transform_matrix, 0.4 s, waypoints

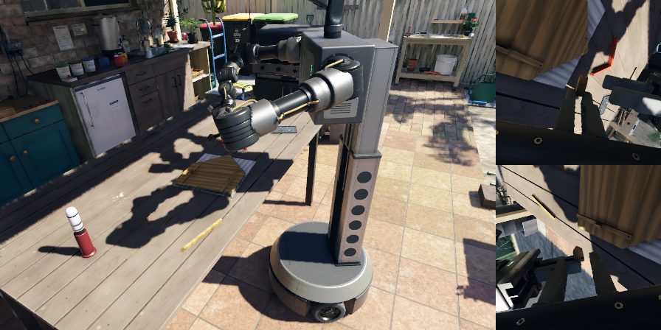R 455 -35 203, 0 71 -71, 1 -71 -71, 31. L 433 7 179, 0 -71 -71, 0 -71 71, 10. Base. Camera 375 1177 767, 0 -86 -51, -100 2 -4
right matrix: 1.000 0.008 0.002 0.455 0.004 -0.706 0.708 -0.035 0.007 -0.708 -0.706 0.203; gripper: 0.031
left matrix: 1.000 0.003 -0.001 0.433 0.001 -0.709 -0.705 0.007 -0.003 0.705 -0.709 0.179; gripper: 0.010
base: 0.000 0.000 0.000

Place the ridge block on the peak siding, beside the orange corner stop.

right matrix: 1.000 0.003 0.019 0.458 -0.011 -0.706 0.708 -0.007 0.016 -0.708 -0.706 0.180
left gripper: 0.000
